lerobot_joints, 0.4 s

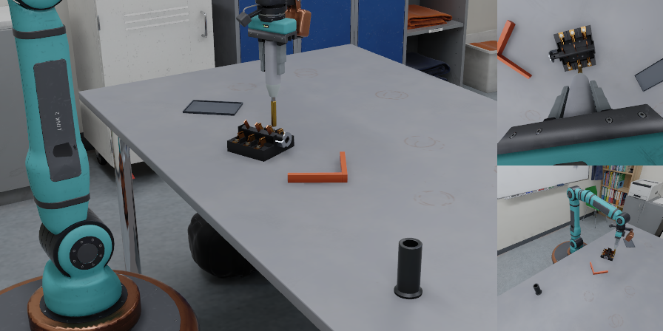R joints 30 -6 107 0 79 -21, 519 -267 193, 0 1 -100, 16 99 1, 37. Base. Camera -1161 -1178 764, 79 47 -40, 49 -87 -3
{"j1.pos": 30.3, "j2.pos": -6.4, "j3.pos": 107.1, "j4.pos": 0.3, "j5.pos": 79.0, "j6.pos": -21.4, "grip.pos": 34, "forward.pos": 0.0, "left.pos": 0.0, "turn_left.pos": 0.0}

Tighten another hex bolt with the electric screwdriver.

{"j1.pos": 30.4, "j2.pos": -6.7, "j3.pos": 107.8, "j4.pos": 0.2, "j5.pos": 78.7, "j6.pos": -21.5, "grip.pos": 0, "forward.pos": 0.0, "left.pos": 0.0, "turn_left.pos": 0.0}
